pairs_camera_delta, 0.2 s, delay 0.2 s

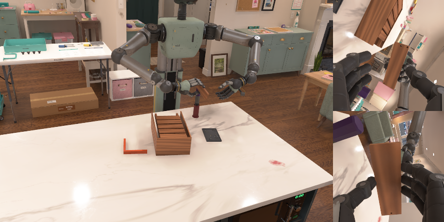R 211 -142 1832, 91 2 41, 26 -79 -56, 39, tips 0 -29 145, 23 28 146, 0 28 147, -23 28 146. L 342 -124 1841, -90 39 -22, -7 -60 -80, 58, tips 0 39 145, 23 -37 146, 0 -37 146, -23 -37 146. Base. Camera 1729, 5 -89 -46

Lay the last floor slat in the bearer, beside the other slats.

R: position x=-69 y=+3 z=-21 rotation rx=-31.7 ry=-10.2 rz=+7.8 grip=-15 thumb thumb_x=+0 thumb_y=+10 thumb_z=-2 index index_x=+0 index_y=-5 index_z=-1 middle middle_x=+0 middle_y=-5 middle_z=-1 ring ring_x=+0 ring_y=-5 ring_z=-1 | L: position x=+1 y=-25 z=-13 rotation rx=+11.6 ry=+18.3 rz=-29.2 grip=+1 thumb thumb_x=+0 thumb_y=+1 thumb_z=+0 index index_x=+0 index_y=+0 index_z=+0 middle middle_x=+0 middle_y=+0 middle_z=+0 ring ring_x=+0 ring_y=+0 ring_z=+0 | base forward=+0 left=+0 turn_left=+0.0
